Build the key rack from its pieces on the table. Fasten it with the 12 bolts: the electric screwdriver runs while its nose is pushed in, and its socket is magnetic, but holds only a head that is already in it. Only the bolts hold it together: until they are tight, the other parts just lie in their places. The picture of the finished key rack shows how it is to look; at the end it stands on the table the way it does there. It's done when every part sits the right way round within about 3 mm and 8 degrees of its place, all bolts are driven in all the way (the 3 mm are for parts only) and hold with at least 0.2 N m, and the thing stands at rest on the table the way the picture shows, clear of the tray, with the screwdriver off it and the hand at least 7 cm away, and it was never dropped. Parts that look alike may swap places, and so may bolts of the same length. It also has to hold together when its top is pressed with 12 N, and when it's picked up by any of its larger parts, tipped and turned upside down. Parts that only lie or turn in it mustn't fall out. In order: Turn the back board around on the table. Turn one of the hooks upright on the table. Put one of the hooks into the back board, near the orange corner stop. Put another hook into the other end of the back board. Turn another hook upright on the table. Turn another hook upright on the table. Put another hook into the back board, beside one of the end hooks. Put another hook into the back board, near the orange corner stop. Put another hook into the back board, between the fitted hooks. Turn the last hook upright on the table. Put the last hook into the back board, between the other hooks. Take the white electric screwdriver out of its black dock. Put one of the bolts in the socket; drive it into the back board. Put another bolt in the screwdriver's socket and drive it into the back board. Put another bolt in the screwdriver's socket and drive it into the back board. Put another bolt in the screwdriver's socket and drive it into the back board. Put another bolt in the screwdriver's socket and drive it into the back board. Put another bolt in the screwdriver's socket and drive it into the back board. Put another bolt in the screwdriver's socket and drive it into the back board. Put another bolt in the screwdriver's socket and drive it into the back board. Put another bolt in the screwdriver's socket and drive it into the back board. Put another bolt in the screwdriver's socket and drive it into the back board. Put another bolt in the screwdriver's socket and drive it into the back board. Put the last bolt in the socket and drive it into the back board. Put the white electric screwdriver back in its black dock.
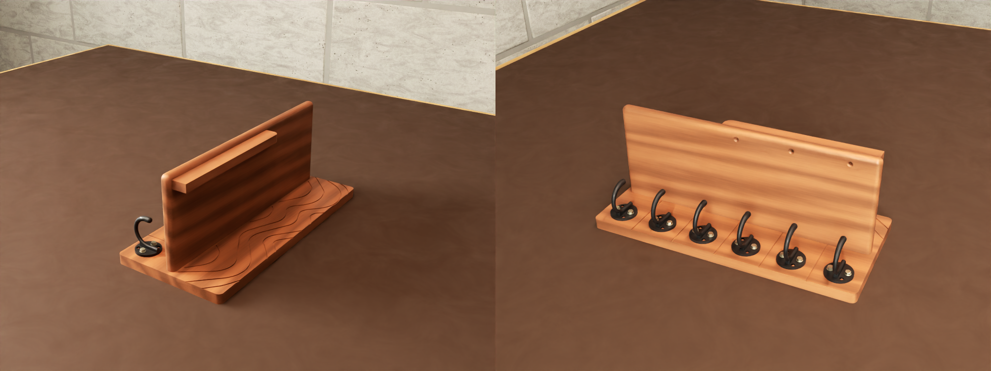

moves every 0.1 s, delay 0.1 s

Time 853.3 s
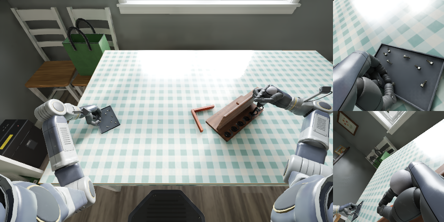C553 R594607353401505485485498599000t516522624i521527614m506542576r490538574l478537573e601608274 L414649348516598490488492401000t518461606i519448608m506457574r490460566l479461559e429629264 E500553

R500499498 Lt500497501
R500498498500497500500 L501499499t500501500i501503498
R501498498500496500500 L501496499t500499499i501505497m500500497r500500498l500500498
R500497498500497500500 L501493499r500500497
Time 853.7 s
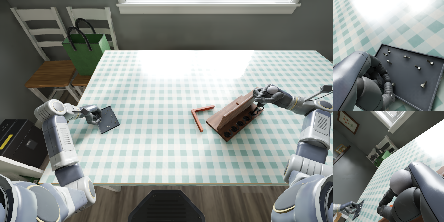C553 R594606352402505483483498599000t516522624i521527614m507542576r490538574l478537573e602607274 L414649347516598490488492401000t518459606i519448609m506457574r490460566l479461559e429629264 E500553

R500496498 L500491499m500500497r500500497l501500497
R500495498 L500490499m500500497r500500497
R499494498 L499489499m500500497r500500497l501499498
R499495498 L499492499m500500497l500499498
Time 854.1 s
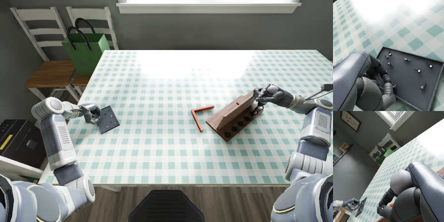C553 R594605351402504480480499598000t516522624i521527614m507542576r490538574l478537573e602606275 L414646347516598490487492401000t517460606i519449608m506456571r490460562l479461556e427628264 E500553

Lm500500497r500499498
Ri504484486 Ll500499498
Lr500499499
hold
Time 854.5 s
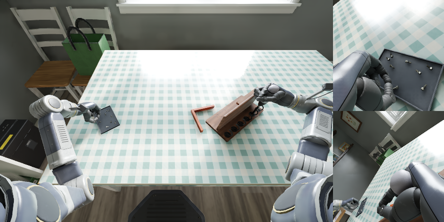C553 R594604351402505480480498598000t516522624i521528615m507542576r490538574l478537573e602606275 L415644347516598490487492401000t517460606i519449608m506456567r490459559l479459553e427628265 E500553

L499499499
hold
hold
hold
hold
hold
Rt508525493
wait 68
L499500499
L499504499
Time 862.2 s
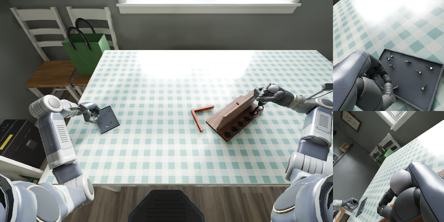C553 R594604351402505480480498598000t515522624i521527614m507542576r490538574l478537573e602606275 L414644347516598490487492401000t517460606i519449608m506456567r490459559l479459553e427628265 E500553

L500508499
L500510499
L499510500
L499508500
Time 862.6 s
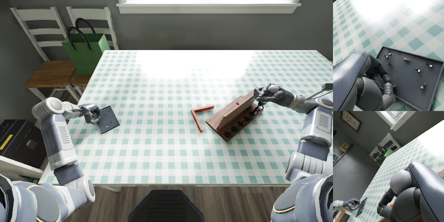C553 R594604351402505480480498598000t515522624i521527614m507542576r490538574l478537573e602606275 L415647347516598490487492401000t517460606i519449608m506456567r490459559l479459553e428628264 E500553

L499505500
L499503500t500499499i500501499m500500501r500500501l501501501
Lt500503500i499495500m500500502r500500503l500500502
Lt500506501i499491500m500500507r500500504l501503504
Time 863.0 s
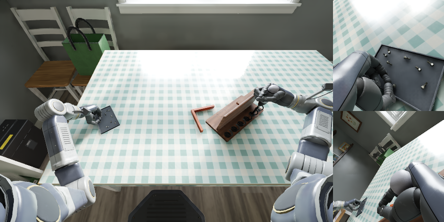C553 R594604351402505480480498598000t515522624i521527614m507542576r490538574l478537573e602606275 L414649347516598490487492401000t517460606i519449608m506456567r490459559l479459554e428628263 E500553

Lr500500504l500501505
Lt500505501m500500505r500500502
Lt500504501r500500502l500500502
Ll500500501
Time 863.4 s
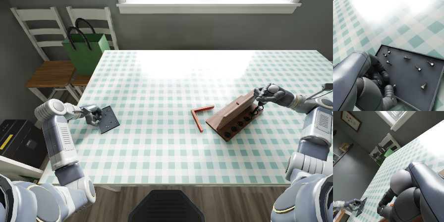C553 R594604351402505480480498598000t515522624i521527614m507542576r490538574l478537573e602606275 L414649348516598490487492401002t517465606i518440608m506457574r490459564l479461559e428628263 E500553

Lr500501501
Lr500501501
hold
Lt500502501
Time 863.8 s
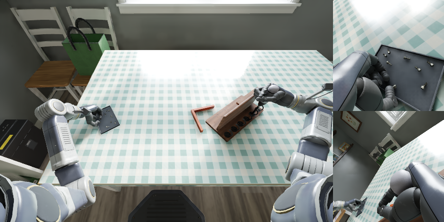C553 R594604351402505480480498598000t515522624i521527614m507542576r490538574l478537573e602606275 L414649348516598490487492401003t518467606i518440608m506457574r490460566l479461560e428628263 E500553

Lt499502502i499499500
hold
hold
hold
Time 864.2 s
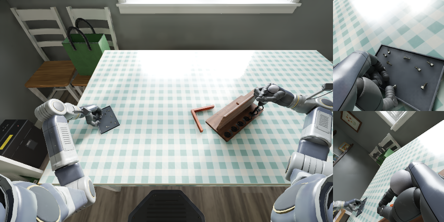C553 R594604351402505480480498598000t515522624i521527614m507542576r490538574l478537573e602606275 L414649348516598490487492401003t518466606i518440608m506457575r490460566l479461560e428628263 E500553

hold
Li500501500
hold
hold
hold
hold
hold
hold
Lt499501501
hold
hold
hold
hold
Lt498502501
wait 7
Lt499501500
hold
hold
hold
hold
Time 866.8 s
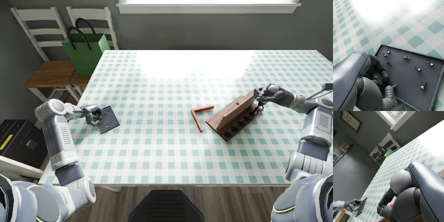C553 R594604351402505480480498598000t515522624i521527614m507542576r490538574l478537573e602606275 L414649347516598490487492401003t517466606i518440608m506457575r490460566l479461560e428628263 E500553

Lt499501500i500499500
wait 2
Lt499501500
hold
Lt500498499i500503499m500500498r500500498l500500498
Lt500498500m500500497r500500497
Lm500500497r500500497l501500497
Lt500501501i500498501m500500502r500500502l500500501
Lt500502501m500500502r500500502
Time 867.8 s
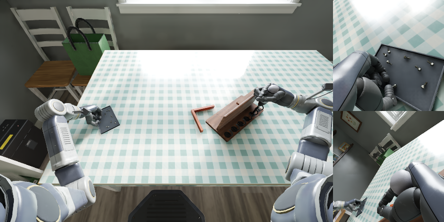C553 R594604351402505480480498598000t515522624i521527614m507542576r490538574l478537573e602606275 L414649347516598490488492401000t518464605i519442607m507457572r490460563l479461557e428628263 E500553

Lt500503501m500500502r500500502
Lt500502501r500500501l500500501
hold
Lt499502502
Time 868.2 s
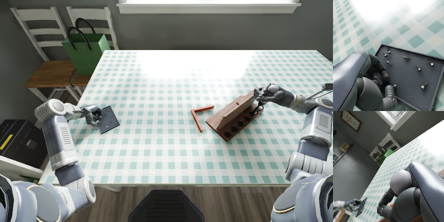C553 R594604351402505480480498598000t515522624i521527614m507542576r490538574l478537573e602606275 L414649347516598490487492401002t518466606i519440608m507457574r490460566l479461559e428628263 E500553

hold
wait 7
Lt499503501
hold
Lt499503502
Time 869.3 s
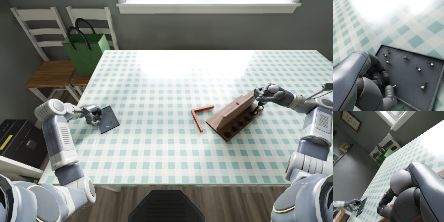C553 R594604351402505480480498598000t515522624i521527614m507542576r490538574l478537573e602606275 L414649348516598490487492401003t518466606i518440608m507457574r490460566l479461560e428628263 E500553

Lt499502501
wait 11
Li499500500
hold
hold
hold
hold
Lt500502500
hold
hold
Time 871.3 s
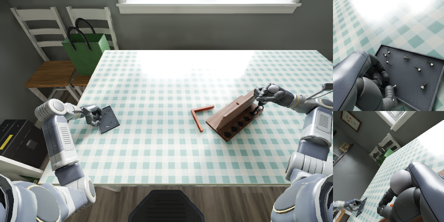C553 R594604351402505480480498598000t515522624i521527614m507542576r490538574l478537573e602606275 L414649347516598490487492401003t518466606i518440608m507457574r490460566l479461560e428628263 E500553

L499497499t499501499
hold
L499501499t499501500
Lt500499501
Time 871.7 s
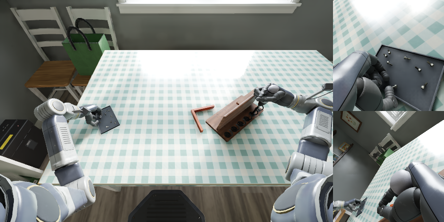C553 R594604351402505480480498598000t515522624i521527614m507542576r490538574l478537573e602606275 L414649347516598490487492401004t517467605i518440608m507457574r490460566l479461560e428628263 E500553

Lt500499502
hold
hold
Lt501499501
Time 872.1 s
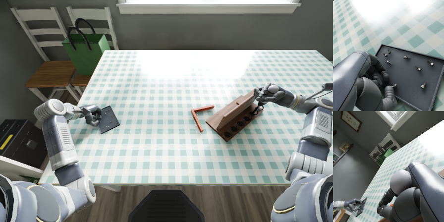C553 R594604351402505480480498598000t515522624i521527614m507542576r490538574l478537573e602606275 L414649348516598490488492401003t517466606i518440608m507457574r490460566l479461560e428628264 E500553

hold
hold
hold
Lt500500501
hold
hold
hold
hold
hold
Lt500501501
Ri503485486
hold
hold
hold
hold
hold
Ri504484486
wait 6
Lt499501502
hold
hold
hold
L500501499t500502501
L500496499
L502489499500501500500
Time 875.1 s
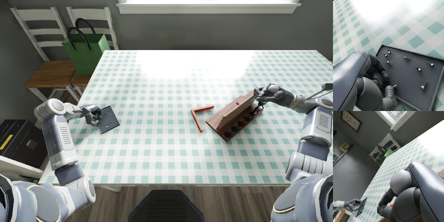C553 R594604351402505480480498598000t515522624i521528614m507542576r490538574l478537573e602606275 L414649348516598490488492401003t517466607i518440608m507457574r490460566l479461560e428628264 E500553

L504482498502509500500t500500499
L507480497502518499500t500499499
L510484498502524499500
L512489499503529498500
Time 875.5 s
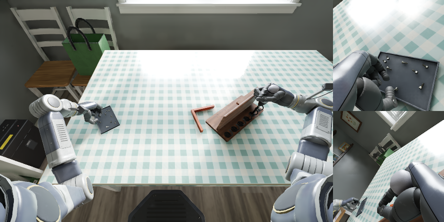C553 R594604351402505480480498598000t515522624i521527614m507542576r490538574l478537573e602606275 L416643347515598489478493403004t517467607i518440608m507457574r490460566l479461560e426627266 E500553

L513493499503531498500
L513495499503531498500
L513497500503531497500
L513498500502530497500
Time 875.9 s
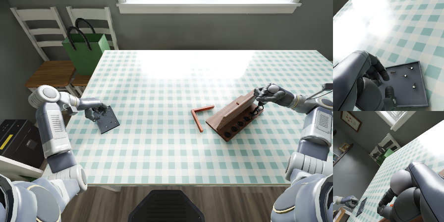C553 R594604351402505480480498598000t515522624i521527614m507542576r490538574l478537573e602606275 L422639347512598487435498424003t517467606i518440608m507457574r490460566l479461560e421623272 E500553

L514500499502530497500
L513503499502530497500
L510509499501525497500
L508515499500519497500
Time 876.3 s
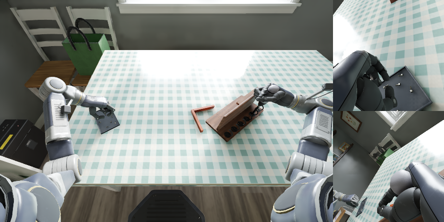C553 R594604351402505480480498598000t515522624i521527614m507542576r490538574l478537573e602606275 L428639347509598485408503462003t517467606i518440608m507457574r490460566l479461560e417617280 E500553

L504517499500511498500
L500515499
L499509499
hold
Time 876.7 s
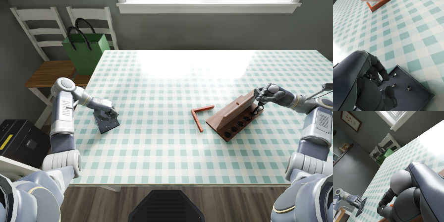C553 R594604351402505480480499598000t515522624i521527614m507542576r490538574l478537573e602606274 L430646347509598483402506479003t517467606i518440608m507457574r490460566l479461560e417616282 E500553

hold
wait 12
L499500499501500500500
L499502499501501498500
L500504499501503497500
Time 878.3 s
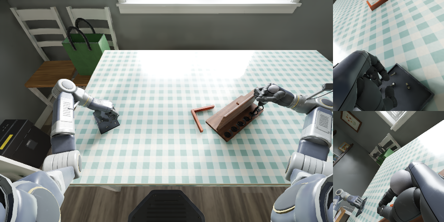C553 R594604351402505480480498598000t515522624i521527614m507542576r490538574l478537573e602606275 L430647347509598484402506479003t517467606i518440608m507457574r490460566l479461560e417616282 E500553

L500504499
L500504499
L499504499
L499504499
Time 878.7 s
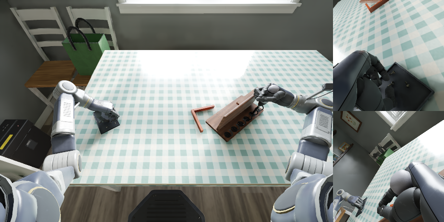C553 R594604351402505480480498598000t515522624i521527614m507542576r490538574l478537573e602606275 L430649347511598484402508482003t517467606i518440608m507457574r490460566l479461560e417616282 E500553

hold
L499502499
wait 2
Lt500501501
hold
